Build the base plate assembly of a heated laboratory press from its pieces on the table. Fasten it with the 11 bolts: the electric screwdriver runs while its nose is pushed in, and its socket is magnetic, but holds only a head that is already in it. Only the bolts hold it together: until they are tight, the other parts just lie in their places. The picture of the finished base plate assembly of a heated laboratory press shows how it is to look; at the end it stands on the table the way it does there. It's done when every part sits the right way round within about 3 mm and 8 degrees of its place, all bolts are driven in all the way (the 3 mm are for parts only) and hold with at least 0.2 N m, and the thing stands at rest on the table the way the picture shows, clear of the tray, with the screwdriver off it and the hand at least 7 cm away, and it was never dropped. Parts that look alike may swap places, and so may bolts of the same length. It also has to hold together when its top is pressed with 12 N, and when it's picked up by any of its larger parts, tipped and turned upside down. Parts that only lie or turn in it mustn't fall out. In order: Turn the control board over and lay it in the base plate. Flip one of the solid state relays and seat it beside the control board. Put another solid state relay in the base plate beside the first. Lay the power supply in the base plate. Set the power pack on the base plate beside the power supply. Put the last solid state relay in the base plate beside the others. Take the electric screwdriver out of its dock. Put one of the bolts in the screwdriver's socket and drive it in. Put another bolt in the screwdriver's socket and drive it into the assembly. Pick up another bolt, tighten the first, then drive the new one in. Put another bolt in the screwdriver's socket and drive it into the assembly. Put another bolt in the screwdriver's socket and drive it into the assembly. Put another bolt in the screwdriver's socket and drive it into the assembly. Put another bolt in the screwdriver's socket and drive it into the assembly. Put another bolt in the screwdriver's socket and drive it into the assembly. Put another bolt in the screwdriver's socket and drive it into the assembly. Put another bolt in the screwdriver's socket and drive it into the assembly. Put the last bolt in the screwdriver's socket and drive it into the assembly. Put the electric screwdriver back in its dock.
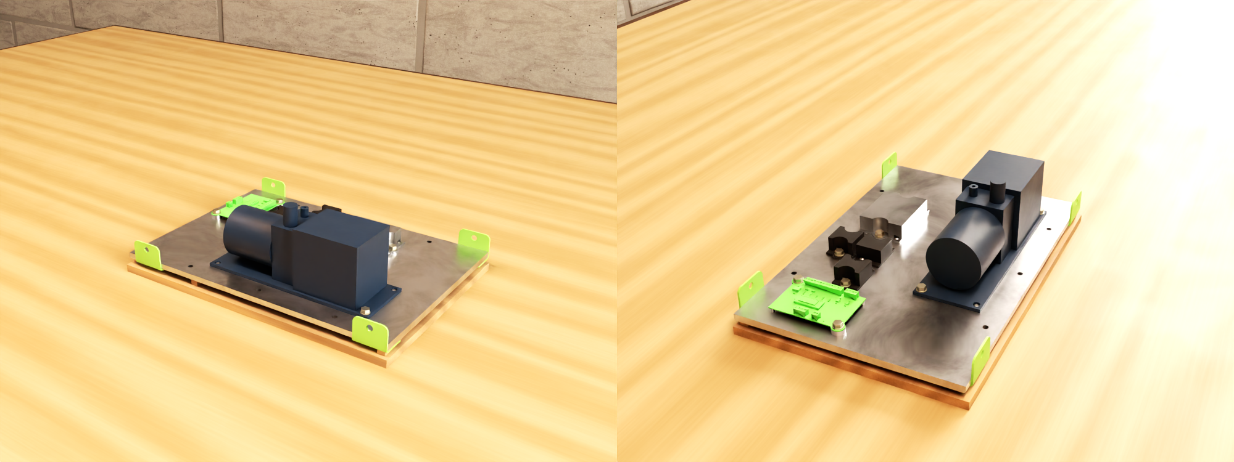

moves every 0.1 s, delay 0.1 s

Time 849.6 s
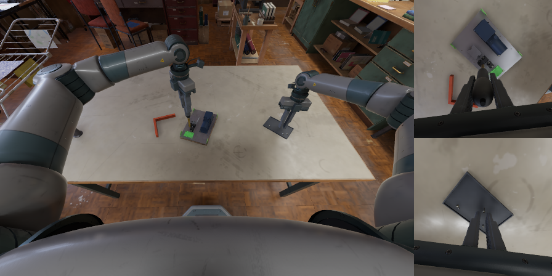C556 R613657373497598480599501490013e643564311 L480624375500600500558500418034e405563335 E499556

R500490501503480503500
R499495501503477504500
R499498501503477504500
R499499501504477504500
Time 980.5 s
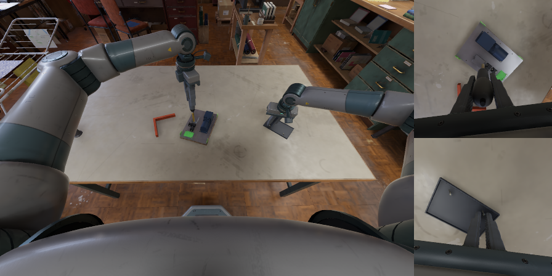C557 R595662382505598520403500525011e646565309 L483621383500600499550499413034e411558339 E499556

hold
hold
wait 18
L499499499
R499499499 L499500499
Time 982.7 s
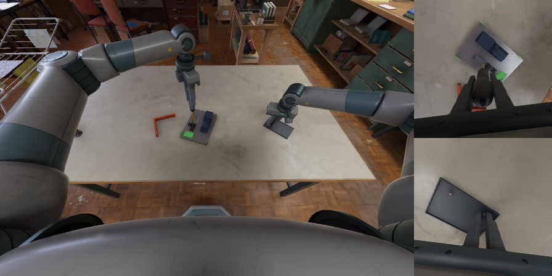C557 R595662382505598520403500525011e646565309 L483621383500600499550499413034e411558339 E499556

hold
R499500499500500500497 L499500498
R499499499500500500509
R499499499500500500497 L499500498
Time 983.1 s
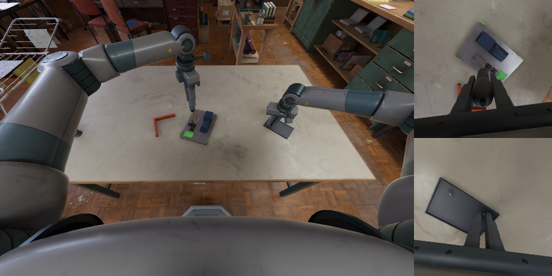C557 R595662382505598520403500525007e646565309 L483622383500600499550499413034e411558339 E499556

L499500499
L499501499
hold
hold
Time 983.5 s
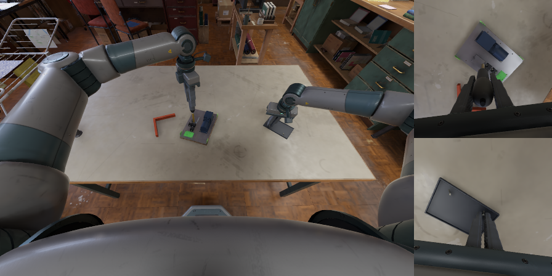C557 R595662382505598520403500525006e646565309 L483623383500600499550499413034e411559339 E499556

R499499499500500500496
R499499499500500500497
hold
R499499499500500500509
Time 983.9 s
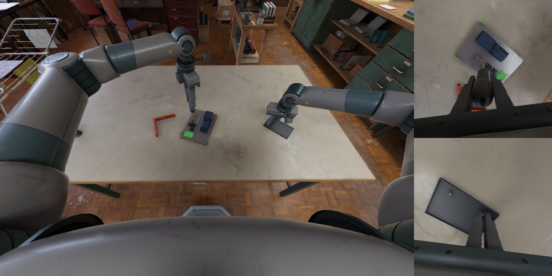C557 R595662382505598520403500525006e646565309 L483623383500600499550499413034e411559339 E499556

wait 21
L500499499
hold
L499499500
L498499500
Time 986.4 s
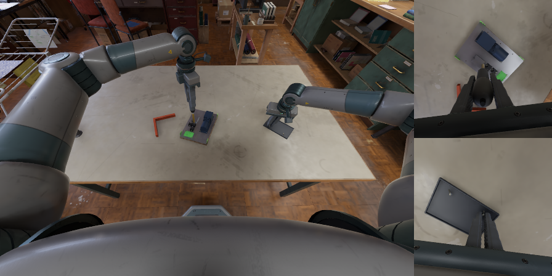C557 R595662382505598520403500525006e646565309 L484623383500600499550499413034e411559339 E499556

L498499499
hold
hold
L500498499
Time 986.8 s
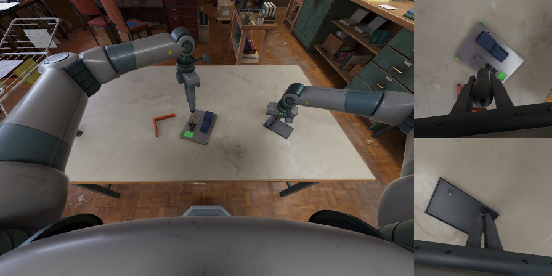C557 R595662382505598520403500525006e646565309 L483623383500600499550499413034e410559339 E499556

hold
hold
L499498499
hold
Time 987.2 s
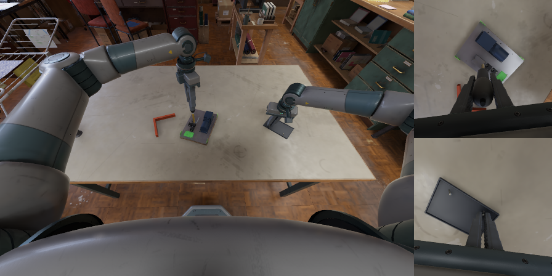C557 R595662382505598520403500525006e646565309 L484623383500600499550499413034e411559339 E499556

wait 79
L499501499
L499503499
L499506499
L499507499
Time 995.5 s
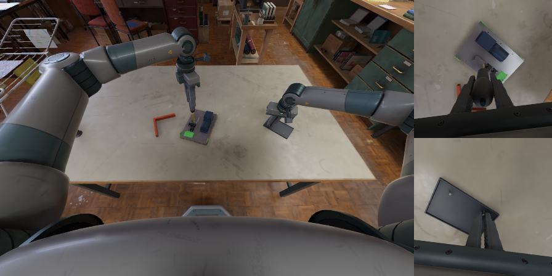C557 R595662382505598520403500525006e646565309 L483623383500600499550499413034e411559339 E499556

L499505499
hold
hold
L499504499
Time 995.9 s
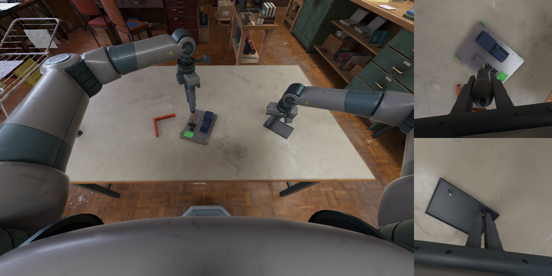C557 R594661381505598520403500525006e644564308 L482623383500600499549499413034e410558339 E499556

hold
L499505499
hold
hold
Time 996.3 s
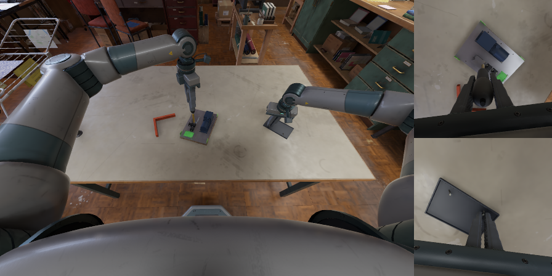C557 R594661381505598520403500525006e644564308 L483623383500600499549499413034e410558339 E499556

hold
hold
L499505499
hold
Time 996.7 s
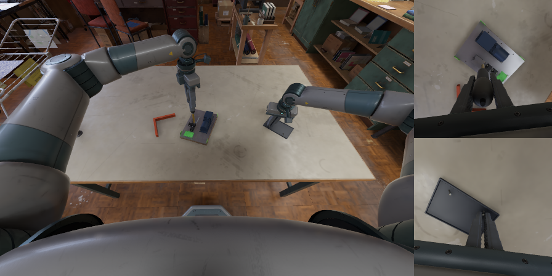C557 R594661381505598520403500525006e644564308 L483623383500600499549499413034e410558339 E499556

hold
hold
hold
hold
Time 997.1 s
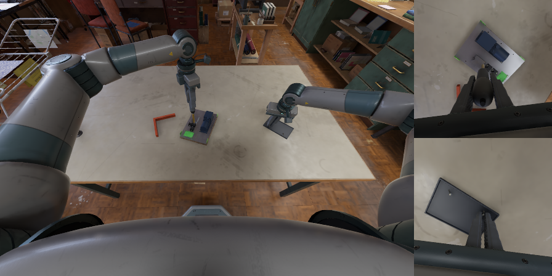C557 R594661381505598520403500525006e644564309 L483623383500600499549499413034e410558339 E499556

L499505499
hold
hold
hold
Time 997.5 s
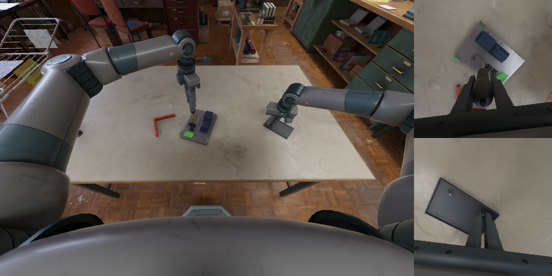C557 R594661381505598520403500525006e644564308 L483623383500600499549499413034e410558339 E499556

hold
hold
L499505499
hold
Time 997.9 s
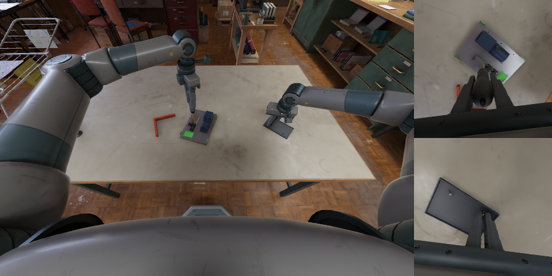C557 R594661381505598520403500525006e644564308 L483624383500600499549499413034e410558339 E499556

hold
hold
hold
hold
